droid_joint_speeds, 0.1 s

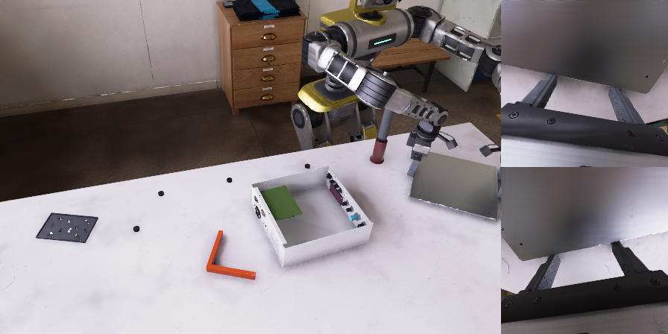R joints 94 8 -120 97 -87 63 50, 364 -6 776, -6 -4 -100, 60 -80 0, 84. L joints 83 17 -106 52 -88 70 -107, 583 160 778, 5 4 -100, -60 80 0, 84. Torso joints 364. Base. Camera 1049 -1041 1710, -66 38 -65, 50 87 0

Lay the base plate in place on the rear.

[-0.05, -0.13, 0.03, -0.07, 0.01, 0.01, 0.35, 0.24, -0.01, 0.02, 0.01, -0.01, 0.00, -0.01, -0.31, 0.24, 0.000, 0.000, 0.000, 0.00]
